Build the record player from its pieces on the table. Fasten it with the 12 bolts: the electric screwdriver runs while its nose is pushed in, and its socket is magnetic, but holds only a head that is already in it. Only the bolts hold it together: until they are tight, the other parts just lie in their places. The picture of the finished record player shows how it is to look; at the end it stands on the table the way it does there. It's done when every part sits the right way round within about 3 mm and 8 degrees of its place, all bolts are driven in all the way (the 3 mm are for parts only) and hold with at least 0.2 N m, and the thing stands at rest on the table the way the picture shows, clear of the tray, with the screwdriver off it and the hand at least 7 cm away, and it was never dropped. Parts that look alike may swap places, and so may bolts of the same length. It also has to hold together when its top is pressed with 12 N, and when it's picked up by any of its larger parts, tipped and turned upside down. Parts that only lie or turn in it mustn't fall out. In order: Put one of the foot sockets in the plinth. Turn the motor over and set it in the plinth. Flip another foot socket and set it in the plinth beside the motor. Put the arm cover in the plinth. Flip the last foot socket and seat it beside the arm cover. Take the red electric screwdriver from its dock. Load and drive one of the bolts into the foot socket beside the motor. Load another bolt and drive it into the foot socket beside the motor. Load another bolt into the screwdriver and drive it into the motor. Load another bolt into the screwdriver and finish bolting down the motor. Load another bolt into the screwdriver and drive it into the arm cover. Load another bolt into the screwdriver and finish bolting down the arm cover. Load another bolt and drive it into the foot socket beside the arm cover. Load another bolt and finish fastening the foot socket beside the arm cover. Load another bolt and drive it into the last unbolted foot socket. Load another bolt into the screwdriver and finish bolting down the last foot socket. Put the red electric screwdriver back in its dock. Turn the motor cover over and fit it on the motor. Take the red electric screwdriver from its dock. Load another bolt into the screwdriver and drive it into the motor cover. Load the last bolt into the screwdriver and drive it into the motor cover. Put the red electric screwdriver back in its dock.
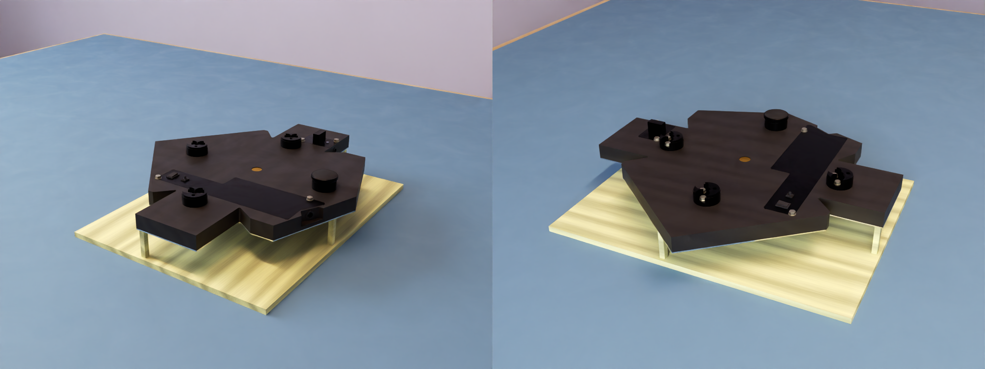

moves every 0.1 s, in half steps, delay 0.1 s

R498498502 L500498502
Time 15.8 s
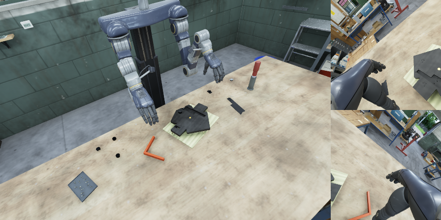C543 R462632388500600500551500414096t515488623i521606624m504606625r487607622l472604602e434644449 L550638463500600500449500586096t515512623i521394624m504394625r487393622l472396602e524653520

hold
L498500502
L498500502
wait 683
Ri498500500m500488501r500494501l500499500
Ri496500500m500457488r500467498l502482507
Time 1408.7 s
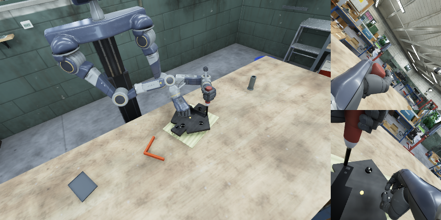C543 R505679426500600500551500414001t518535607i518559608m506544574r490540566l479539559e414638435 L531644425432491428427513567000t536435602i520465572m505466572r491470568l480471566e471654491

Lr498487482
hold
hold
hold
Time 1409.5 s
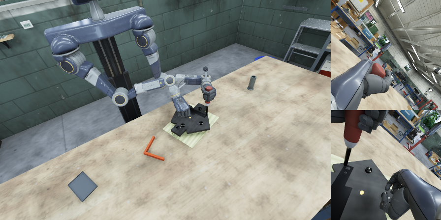C543 R505679426500600500551500414001t518535607i518559608m506544574r490540566l479539559e414638435 L531644425432491428427513567000t536435602i520465572m505466572r491471568l480471566e471654491

hold
Ll497490482
hold
hold
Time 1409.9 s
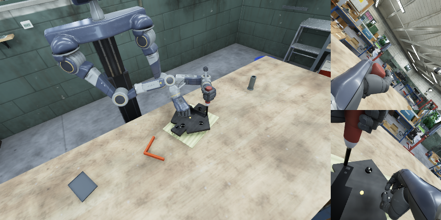C543 R505679426500600500551500414001t518535607i518559608m506544574r490540566l479539559e414638435 L531644425432491428427513567000t536435602i520465572m505466572r491471568l480472566e471654491

L498508500
Ll498489482
hold
hold
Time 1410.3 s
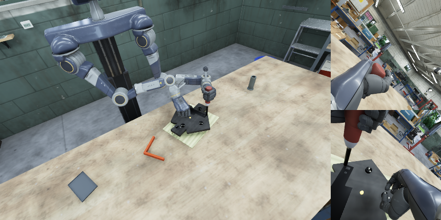C543 R505679426500600500551500414001t518535607i518559608m506544574r490540566l479539559e414638435 L531644425432491428427513567000t537435602i520465572m505466572r491471568l480472566e471654491

Ll498489482
hold
hold
hold
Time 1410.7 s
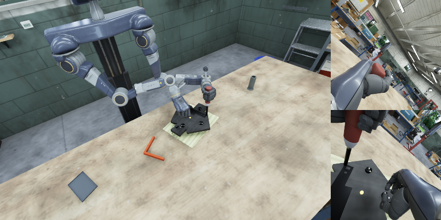C543 R505679426500600500551500414001t518535607i518559608m506544574r490540566l479539559e414638435 L531644425432491428427513567000t537435602i520465572m505466572r491471568l480472566e471654491

hold
hold
hold
Lr498488481
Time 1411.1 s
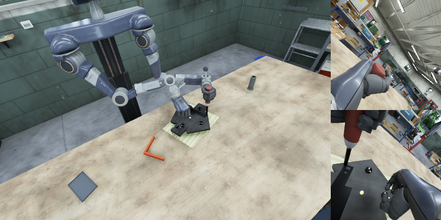C543 R505679426500600500551500414001t518535607i518559608m506544574r490540566l479539559e414638435 L531644425432491428427513567000t537435602i520465572m505466572r491471568l480472566e471654491

hold
hold
hold
hold
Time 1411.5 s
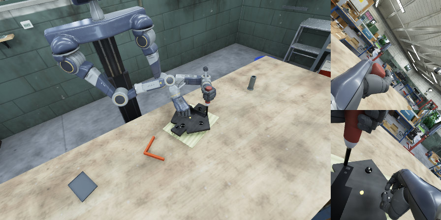C543 R505679426500600500551500414001t518535607i518559608m506544574r490540566l479539559e414638435 L531644425432491428427513567000t536435602i520465572m505466572r491472566l480472566e471654491

R498496500 L498506498r498486483
R493486497498500498500 L498504498r498486484
R487470492 L498498500498500500500
R478456489496500499500 L498486500l499489482
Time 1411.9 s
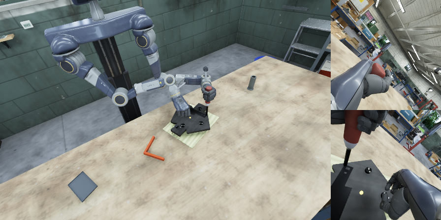C543 R504677425501600499551499414001t518535607i518559608m506544574r490540566l479539559e413639434 L531644425432491427427513567000t536435602i520465572m505466572r491471566l480472566e471654491

R469440484495500497500 L496474499498502500500
R461426482493500497500 L490454498498502498500
R453418481493500497500 L475442494l498489482
R452416479493500497500 L460446490r499486485
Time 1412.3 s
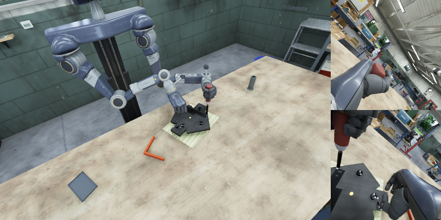C543 R498663421503600495551494414001t518535607i518559608m506544574r490540566l479539559e409641432 L530637424431491428427513567000t536435602i520465572m505466572r491471566l480471566e469654491

R454418478493500497500 L445454484
R454422474493502497500 L431464474
R451432469493502497500 L420474465500502498500
R444448464493500497500 L416480462r498486485
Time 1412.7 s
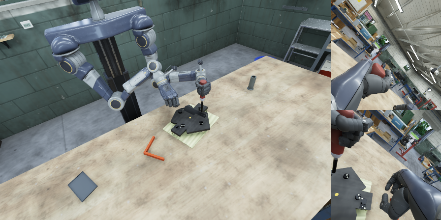C543 R488645415506599491550489414001t518535607i518559608m506544574r490540566l479539559e407642429 L517628419431491428427513568000t536435602i520465572m505466572r491471567l480472566e459655494

R433464459494500499500 L414480464i502493482
R423480457496500499500 L414478464
R417490456496500499500 L414480464
R416494452496500499500 L412484466502502498500
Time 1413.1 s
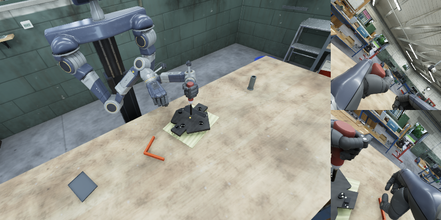C543 R473639406508599487550485415001t518535607i518559608m506544574r490540566l479539559e397647427 L499624411431491429428514568000t536435602i520465572m505466572r491471567l480472566e448655501

R416496450496500499500 L412488468r498486486
R414498450496500499500 L423490473
R414500450496500499500 L440490478m501490483
R416498450496500499500 L458492486
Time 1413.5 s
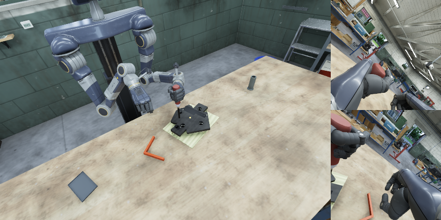C543 R455638394510598484550481415001t518535607i518559608m506544574r490540566l479539559e384652429 L482622404430491429429514569000t536435602i520465572m505466572r491471567l480471566e442653508

R417498447 L475494494
R419502447498500498500
R420504449496500499500 L496498501m500490483
R422500451496502499500
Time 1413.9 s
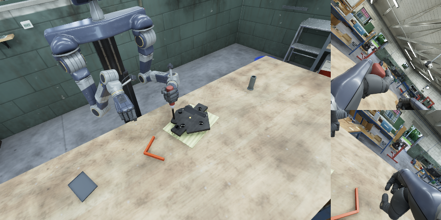C543 R437638382511598482550479416001t518535607i518559608m506544574r490540566l479539559e372655435 L477621402430491429429514569000t536435602i520465572m506466572r491471567l480471566e441653509

R424498453495502497500
R422500453495500497500 Lr499486486
R422502453496500499500
R429502456
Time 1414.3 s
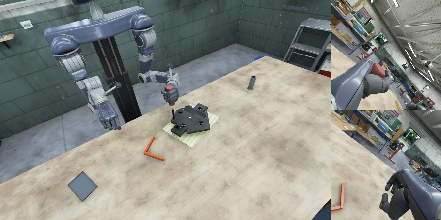C543 R420638371513597479549475416001t518535607i518559608m506544574r490540566l479539559e367655440 L477621402430491429429514569000t536435602i520465572m506466572r491471567l480471566e441653509

R442500464498500498500
R460500476 L500500502
R476500487498502500500
R488498498
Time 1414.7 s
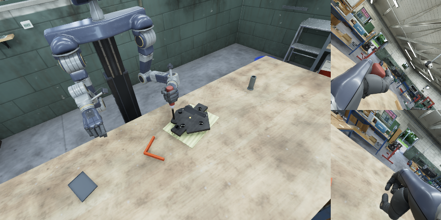C543 R409639364514596478549474417001t518535607i518559608m506544574r490540566l479539559e367655441 L477621402430491429429514569000t536435602i520465572m506466572r491471567l480471566e441653509

R496498503
Lr498486487
R500500502
hold
hold
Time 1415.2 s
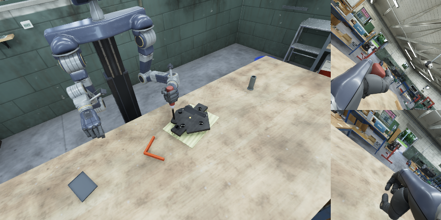C543 R408638364513596477548474417001t518535607i518559608m506544574r490540566l479539559e367655441 L477621402430491429429514569000t536435602i520465572m505466572r491471567l480472566e441653509

Lm499490483
hold
Ll498490482
hold
Lm500490483
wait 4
Lr498486486
hold
B500501500
B500505500
B499511500
Lr499486486l499489482 B498518500
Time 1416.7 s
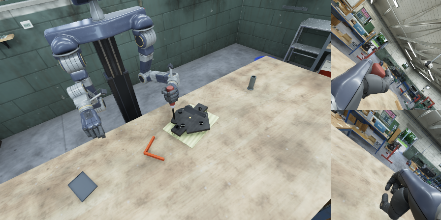C543 R409639364514596477548474417001t518535607i518559608m506544574r490540566l479539559e369655442 L478621403430491429429514569000t536435602i520465572m505466572r491471567l480472566e443653510

Lm501490483 B498525500
B498530500
B497536500
L500498502 B496541500
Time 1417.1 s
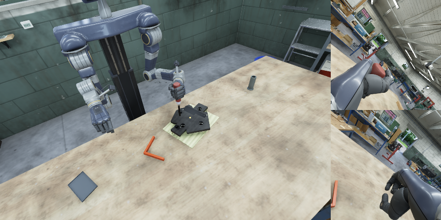C543 R421639372514596477548474417001t518535607i518559608m506544574r490540566l479539559e380655450 L489621411430491429429514569000t536435602i520465572m506466572r491471567l480471566e454653518

B496546499
B496550499
B495555500
Lr498486486 B495559500
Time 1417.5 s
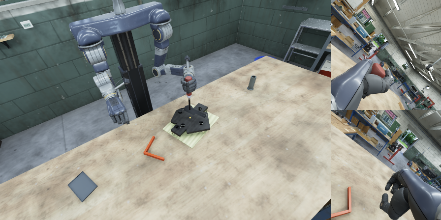C543 R438639385514596477548474416001t518535607i518559608m506544574r490540566l479539559e398655463 L507621424430491429429514569000t536435602i520465572m506466572r491471567l480471566e472653531

Lm500490483 B495562500
B495565499
Ll498490482 B494567499
B494569500
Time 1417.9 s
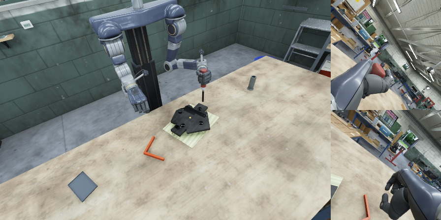C543 R461639402513596477548474416001t518535607i518559608m506544574r490540566l479539559e421655479 L530621440430491429429514569000t536435602i520465572m506466572r491471567l480471566e495653547

B494570500
B494571499
B494571499
B494571500
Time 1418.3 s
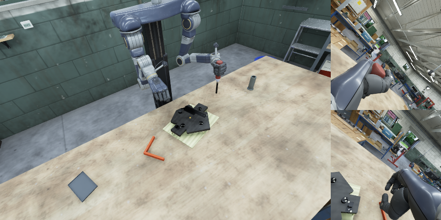C543 R487638420513596477548474416001t518535607i518559608m506544574r490540566l479539559e447655498 L556621459430491429429514569000t536435602i520465572m506466572r491471567l480472566e521653565

Lm499490482 B495569500
B495567500
B494565500
B494563499
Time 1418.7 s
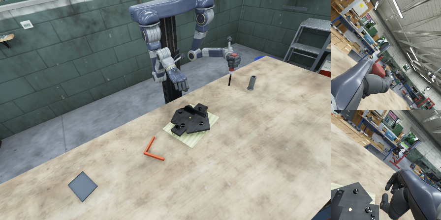C543 R512639437513596477548474416001t518535607i518559608m506544574r490540566l479539559e471655515 L581621476430491429429514569000t536435602i520465572m505466571r491471567l480472566e545653583

B495560499
B496556500
Lm500490483 B496551500
B496546500
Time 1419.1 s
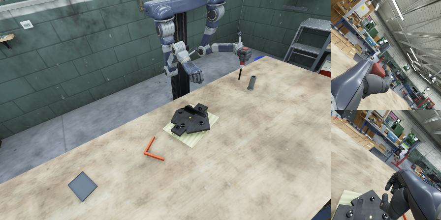C543 R533638452513596477548474416001t518535607i518559608m506544574r490540566l479539559e492655529 L602621491430491430429514569000t536435602i520465572m505466571r491471567l480472566e566653597

B496542500
B497537500
Ll499489482 B497531499
B498525500
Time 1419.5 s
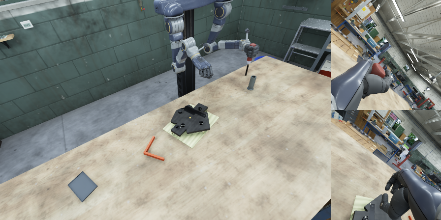C543 R546638462513596477548473416001t518535607i518559608m506544574r490540566l479539559e505655539 L615621500429491430429514569000t536435602i520465572m505466571r491471567l480472566e580653607

B499519500
Lm501490483 B499512500
B499506500
hold
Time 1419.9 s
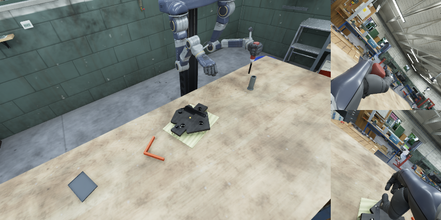C543 R551638465513596477548474416001t518535607i518559608m506544574r490540566l479539559e510655543 L620621504430491430429514569000t536435602i520465572m506466571r491471567l480471566e584653610

hold
hold
hold
hold
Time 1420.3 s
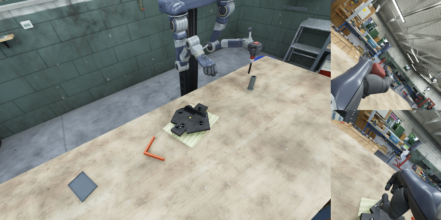C543 R550639465513596477548474416001t518535607i518559608m506544574r490540566l479539559e510655543 L619621503430491430429514569000t536435602i520465572m506466571r491471567l480471566e584653610

Lm500490483l498490482
Lr498486485
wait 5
Lr499486486
hold
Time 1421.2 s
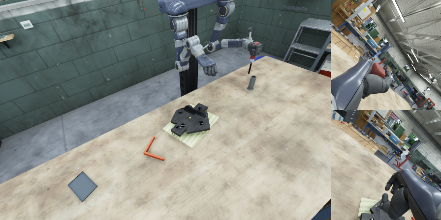C543 R550638465513596477548474416001t518535607i518559608m506544574r490540566l479539559e510655543 L620621503430491430429514569000t536435602i520465572m505466571r491471567l480471566e584653610

hold
hold
Lm499490483l499489482
hold
hold
Lr498486486
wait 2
Lm500490483
L504498501l498490482
L514496500
L526498498
L536502497502498500500
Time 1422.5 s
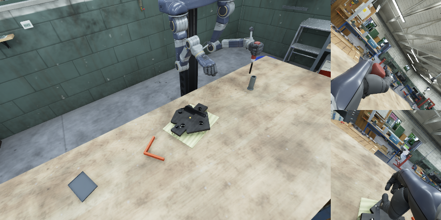C543 R550638465513596477548474416001t518535607i518559608m506544574r490540566l479539559e510655543 L623621503430491430429514569000t536435602i520465572m505466571r491471567l480472566e586653608

L538508496
L534512499
L524512500m501490483
L512510500
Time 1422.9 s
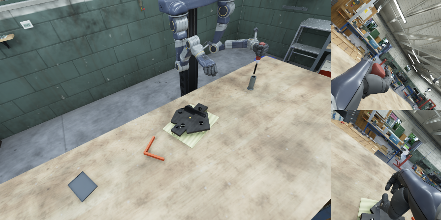C543 R551638465513596477548474416001t518535607i518559608m506544574r490540566l479539559e510655543 L630623502430491429428513569000t536435602i520465572m505466571r491471567l480472566e590654605

L502506500i503493481
hold
L498498502r498486487l499489482
hold
Lm500490483
hold
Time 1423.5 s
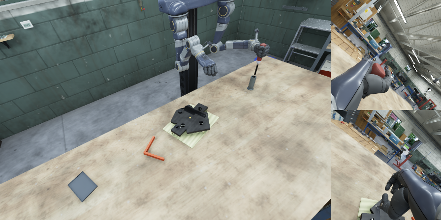C543 R550638465513596477548474416001t518535607i518559608m506544574r490540566l479539559e510655543 L631625502430491429428513569000t536435602i520465572m505466571r491471567l480471566e591654604

hold
Li502493481
hold
hold
Lr499486486
Ll498489483
hold
hold
Lm499490483
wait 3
Lr498486486
Lm500490483
L498500502
L498502502
L501506504502500500500
L501510504
L501518504
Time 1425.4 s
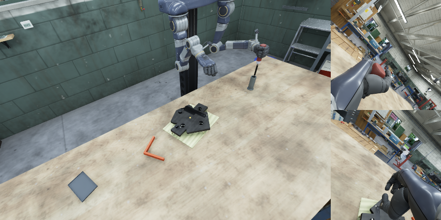C543 R550638465513596477548474416001t518535607i518559608m506544574r490540566l479539559e510655543 L631626502430491429428513569000t536435602i520465572m505466571r491471567l480471566e590654605

L499526504
L498534502
L498540500
L498548500
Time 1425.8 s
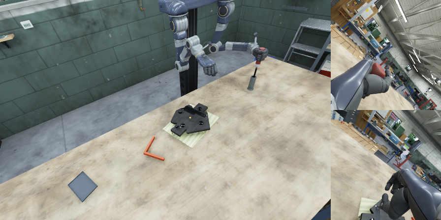C543 R550638465513596477548474416001t518535607i518559608m506544574r490540566l479539559e510655543 L631634502430491429428513569000t536435602i520465572m505466571r491471567l480471566e589654605

L498554500m501490483
L498558500502500500500
L498558500
L498550502
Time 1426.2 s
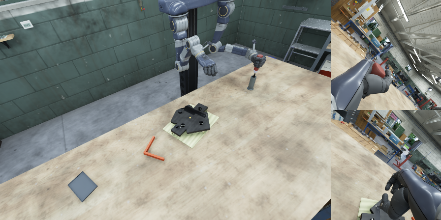C543 R550638465513596477548474416001t518535607i518559608m506544574r490540566l479539559e510655543 L631647502430491429428512569000t536435602i520465572m506466571r491471567l480471566e589654606

L499540504i501493482
L497528505m500490483
L497518505
L498510502l498490482
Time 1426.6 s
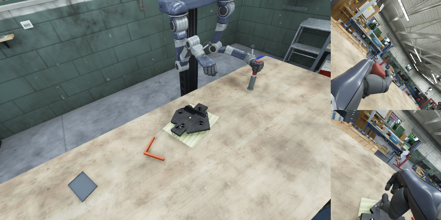C543 R550638465513596477548474416001t518535607i518559608m506544574r490540566l479539559e510655543 L631654502430491429428512569000t536435602i519465572m506466571r491471567l480471566e589654605

L500506500
L498504500
hold
Li502493482
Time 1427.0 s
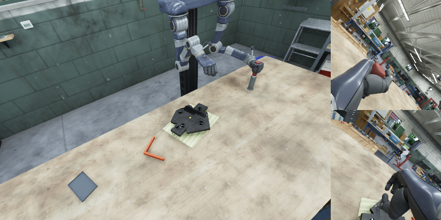C543 R550638465513596477548474416001t518535607i518559608m506544574r490540566l479539559e510655543 L631655502430492429429512569000t536435602i519465572m506466571r491471567l480472566e589654605

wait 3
L498498502498500502500t498501502i501498499m500495494r499492492l499493490
Lt497514512i500502516m500496504r499497499l499494492
Lt496535522i502481545m499484533r499493520l500498502
Lt486560520i503445552m499455549r497472546l497485530
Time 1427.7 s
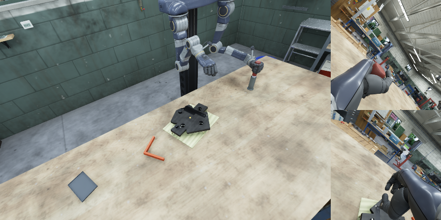C543 R550638465513596477548474416001t518535607i518559608m506544574r490540566l479539559e510655543 L631655503430491429429512569000t535443610i519466580m505464576r491470570l479470568e589654605

L498500500t482559510i503434537m498435545r497439552l494451541
Lt487538502i500451510m499449523r497431534l492428528
Lt490521496i498479497
Lt495511497i499490497m500487499l500473495
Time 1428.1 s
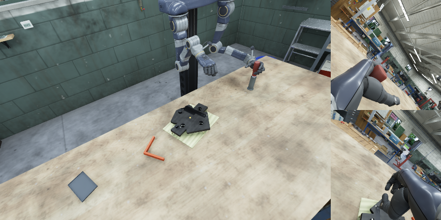C543 R551638465513596477548474416001t518535607i518559608m506544574r490540566l479539559e510655543 L631655503430491429429512569086t519504625i522402627m504404626r487408624l471414609e589654605

Lr500492498l502493497
Lt499504499l502497499
Ll500496498
hold
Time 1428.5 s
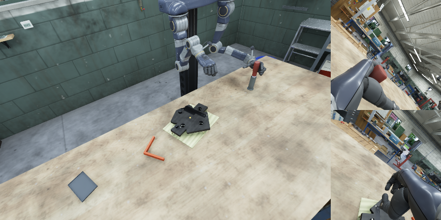C543 R550638465513596477548474416001t518535607i518559608m506544574r490540566l479539559e510655543 L631655503430491429429512569096t515513623i521394624m504394625r487394622l472398603e589654605

hold
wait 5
L500500502
L503500504
L507500509
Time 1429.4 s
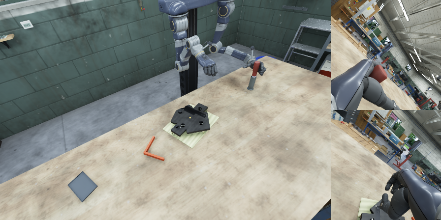C543 R550638465513596477548474416001t518535607i518559608m506544574r490540566l479539559e510655543 L631655503430491429429512569096t515512623i521394624m504394625r487394622l471395602e589654605

L517500518
L524502527
L531504532
L536504539
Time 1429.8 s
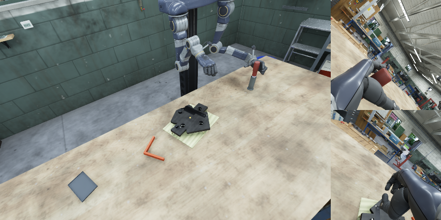C543 R550638465513596477548474416001t518535607i518559608m506544574r490540566l479539559e510655543 L636656508430491429428512569096t515512623i521394624m504394625r487394622l471395602e590654604

L543502544502500498500
L541502543
L536500537
L526500528
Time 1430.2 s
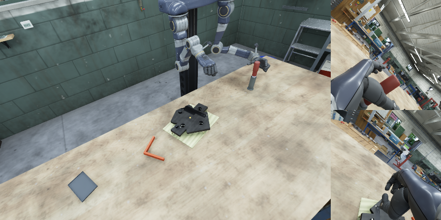C543 R550638465513596477548474416001t518535607i518559608m506544574r490540566l479539559e510655543 L645657516430492429428512569096t515512623i521394624m504394625r487394622l471395602e592655601

L517500520
L508500511
hold
L498498502
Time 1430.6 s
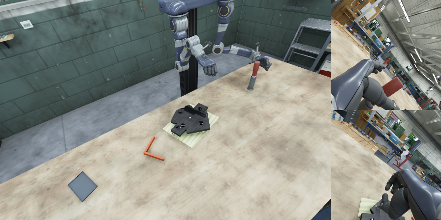C543 R550638465513596477548474416001t518535607i518559608m506544574r490540566l479539559e510655543 L648657519430492429429512569096t515512623i521394624m504394625r487394622l471395602e594655600

hold
hold
hold
hold
